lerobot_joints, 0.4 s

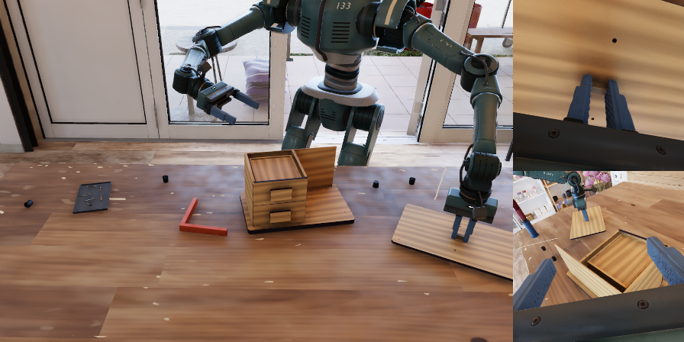R joints 71 24 -75 58 -33 63 -86, 574 3 275, -8 97 -25, 100 8 0, 110. L joints 63 65 -91 51 -82 63 -10, 435 596 31, 0 0 -100, 12 -99 0, 17. Torso joints 426. Base. Camera 1436 658 753, -69 -49 -53, -58 82 0
{"right_j1.pos": 70.9, "right_j2.pos": 24.4, "right_j3.pos": -74.8, "right_j4.pos": 57.9, "right_j5.pos": -32.6, "right_j6.pos": 62.8, "right_j7.pos": -86.4, "right_grip.pos": 100, "left_j1.pos": 62.6, "left_j2.pos": 65.2, "left_j3.pos": -90.6, "left_j4.pos": 50.8, "left_j5.pos": -82.3, "left_j6.pos": 62.9, "left_j7.pos": -9.5, "left_grip.pos": 16, "t1.pos": 426.4, "forward.pos": 0.0, "left.pos": 0.0, "turn_left.pos": 0.0}

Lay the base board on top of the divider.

{"right_j1.pos": 70.9, "right_j2.pos": 24.5, "right_j3.pos": -74.8, "right_j4.pos": 58.0, "right_j5.pos": -32.6, "right_j6.pos": 62.8, "right_j7.pos": -86.4, "right_grip.pos": 100, "left_j1.pos": 72.1, "left_j2.pos": 72.0, "left_j3.pos": -88.9, "left_j4.pos": 68.1, "left_j5.pos": -89.3, "left_j6.pos": 72.9, "left_j7.pos": -10.0, "left_grip.pos": 0, "t1.pos": 426.6, "forward.pos": 0.0, "left.pos": -0.2, "turn_left.pos": 0.0}
